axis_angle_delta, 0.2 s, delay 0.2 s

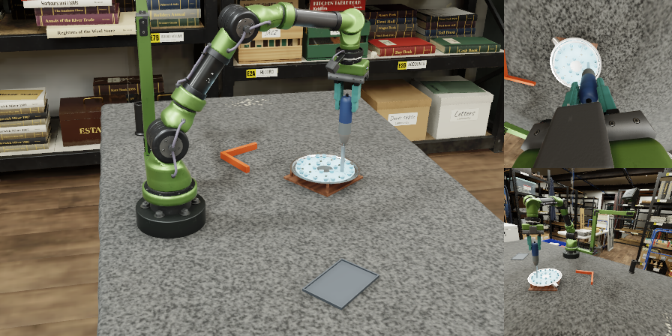R 482 120 989, 5 4 -100, 80 -60 1, 34. Camera -90 -1337 1534, 19 88 -43, 98 -21 1

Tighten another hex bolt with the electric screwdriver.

position: 0.0 0.0 -0.4; rotation: 0.82 -0.57 -0.02 0.1; gripper: 0.0
